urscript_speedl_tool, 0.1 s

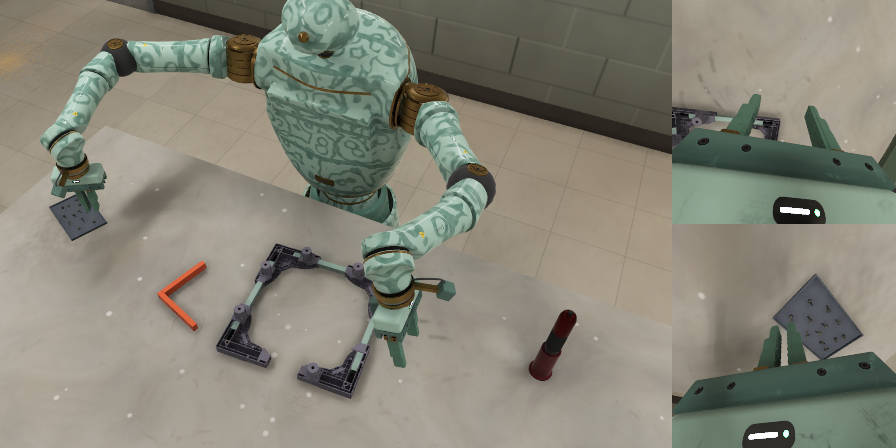R -615 1067 1018, 0 100 -1, -99 0 -12, 10. L 122 923 538, 21 96 -20, -40 -10 -91, 63. Base. Camera 1134, 0 74 67, 100 0 0

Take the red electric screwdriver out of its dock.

speedl(in_tool([-0.015, 0.029, 0.085, 0.00, 0.00, 0.00]), a=5) # right
rq_move(232) # right
speedl(in_tool([0.225, -0.097, -0.056, 0.00, 0.21, 0.03]), a=5) # left
rq_move(110) # left
set_base([0.000, 0.000, 0.00])
